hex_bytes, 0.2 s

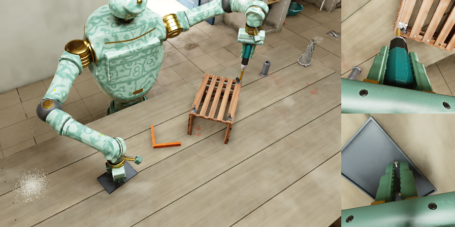R -204 1023 607, 0 100 0, 25 0 -97, 8. L 359 727 1085, 0 100 -1, -97 0 23, 29. Base. Camera 1038, 0 72 70, 100 -1 0

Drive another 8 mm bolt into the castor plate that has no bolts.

800800800800800800EA87FD80581B800800800FFD800800800
